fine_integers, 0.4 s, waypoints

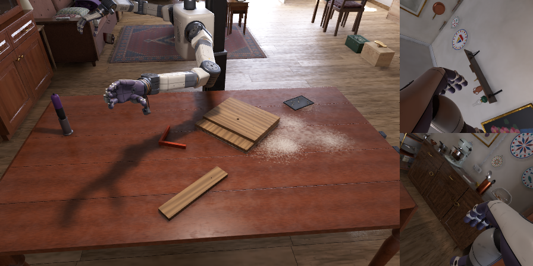R 640 -239 270, 37 10 -93, 89 24 38, 66, tips 15 7 125, 21 87 126, 4 87 126, -13 87 121, -28 90 109. L 545 868 391, 1 97 23, -99 4 -15, 84, tips 15 3 124, 21 -96 125, 4 -96 126, -13 -97 122, -28 -97 106. Base. Camera 587 1634 856, -27 -74 -62, -94 34 0
64001,-23902,26954,17451,22830,4532,6563,1503,657,12453,2107,8715,12566,384,8726,12559,-1251,8727,12117,-2750,8959,10909,54480,86787,39052,-10929,9431,11760,8407,1522,290,12421,2080,-9618,12518,370,-9616,12559,-1278,-9687,12161,-2772,-9729,10593,0,0,0

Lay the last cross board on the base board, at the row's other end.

64004,-23892,26960,17451,22826,4525,6558,1499,591,12375,2100,8674,12574,408,8692,12565,-1248,8746,12117,-2772,9019,10861,50476,90714,35117,-14342,9220,10452,8417,1529,297,12504,2071,-9666,12588,372,-9635,12560,-1282,-9669,12163,-2777,-9754,10641,9,16,-5
